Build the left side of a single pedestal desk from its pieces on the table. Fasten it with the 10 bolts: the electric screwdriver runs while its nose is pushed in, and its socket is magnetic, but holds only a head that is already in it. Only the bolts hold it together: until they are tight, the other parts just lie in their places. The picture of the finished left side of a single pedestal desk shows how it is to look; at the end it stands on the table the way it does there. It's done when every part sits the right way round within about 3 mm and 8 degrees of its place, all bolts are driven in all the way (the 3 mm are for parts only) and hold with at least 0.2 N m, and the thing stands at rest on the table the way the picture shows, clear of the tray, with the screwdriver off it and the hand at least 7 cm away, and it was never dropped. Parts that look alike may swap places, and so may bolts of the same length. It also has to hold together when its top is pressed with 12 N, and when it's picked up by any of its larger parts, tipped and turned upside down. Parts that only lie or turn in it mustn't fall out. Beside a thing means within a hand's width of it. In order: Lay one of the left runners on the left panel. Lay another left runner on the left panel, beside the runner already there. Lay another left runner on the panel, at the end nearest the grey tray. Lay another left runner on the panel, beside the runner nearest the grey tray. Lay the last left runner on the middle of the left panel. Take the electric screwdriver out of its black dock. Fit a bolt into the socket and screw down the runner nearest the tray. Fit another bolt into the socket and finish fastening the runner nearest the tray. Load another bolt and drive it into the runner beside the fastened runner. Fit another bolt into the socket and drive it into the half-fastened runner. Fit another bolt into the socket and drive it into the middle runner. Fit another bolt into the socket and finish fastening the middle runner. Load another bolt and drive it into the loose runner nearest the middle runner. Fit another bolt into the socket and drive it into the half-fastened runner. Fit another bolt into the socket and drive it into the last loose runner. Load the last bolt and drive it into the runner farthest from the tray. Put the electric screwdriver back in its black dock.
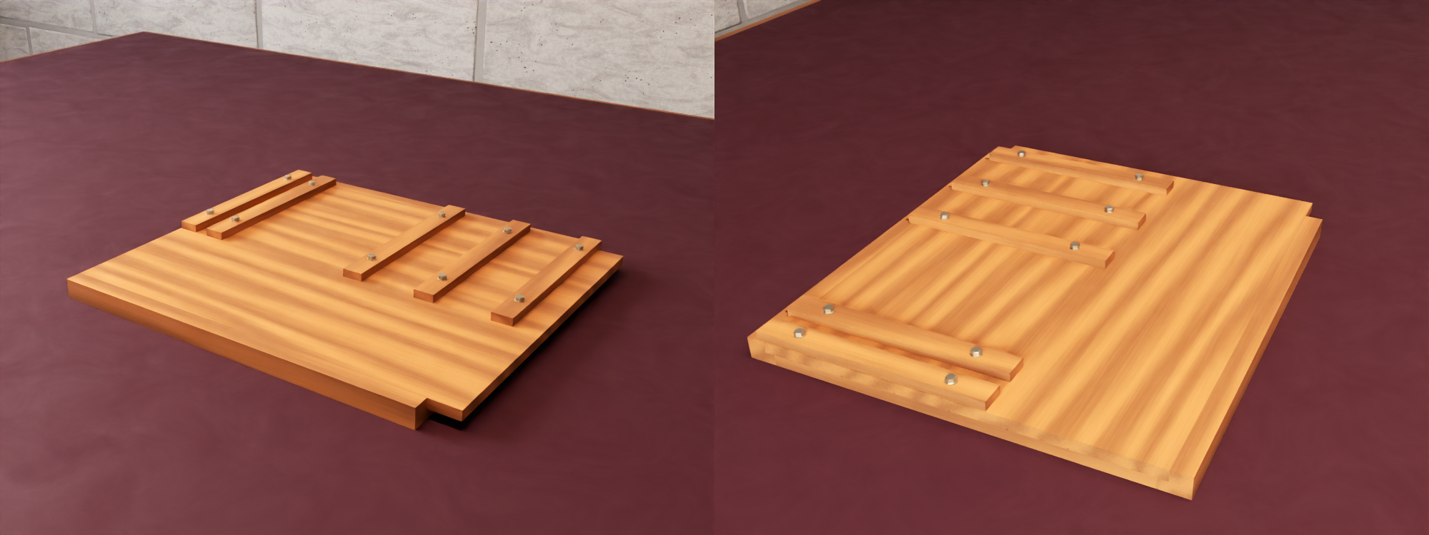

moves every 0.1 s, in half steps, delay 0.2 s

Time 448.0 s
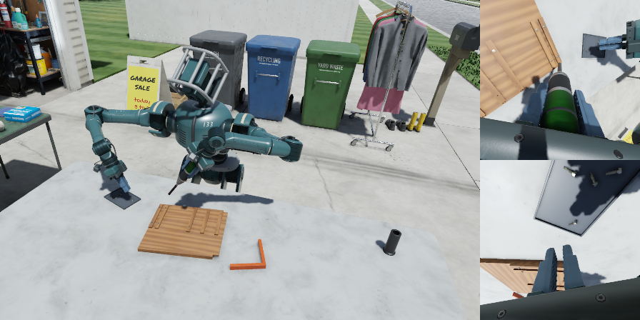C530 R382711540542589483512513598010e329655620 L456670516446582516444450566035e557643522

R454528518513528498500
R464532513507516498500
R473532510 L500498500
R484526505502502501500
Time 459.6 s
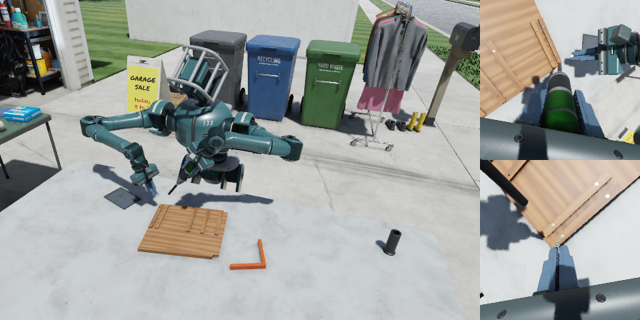C530 R421709528534593490451509413002e342653576 L456670516445582516444450566035e557642522

R530498493492478504500
R521500494496490501500
R515500494
R509502499
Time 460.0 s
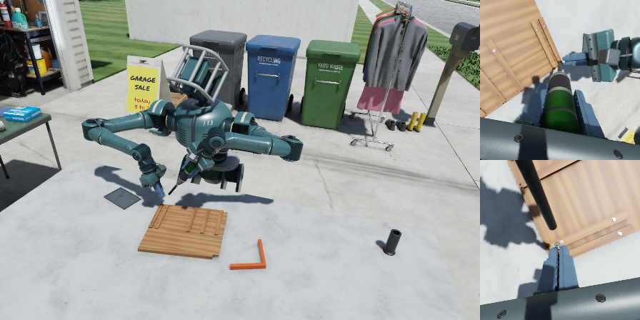C530 R428708526534594491471501404002e346653570 L456670516446582516443450566035e557642522

hold
hold
hold
hold
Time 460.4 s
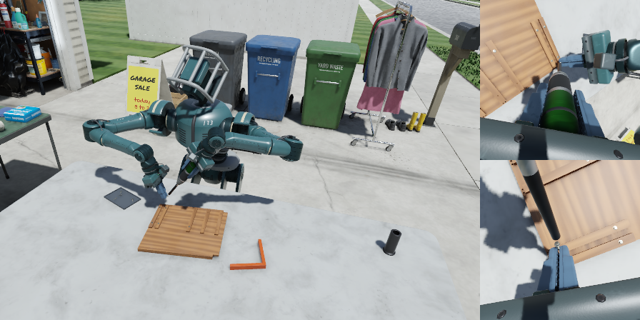C530 R429708526534593490471501404002e347653570 L456670516446582516444450566035e557642522

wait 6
R501498498
R503496497
R506492496
R506490496
R505488498
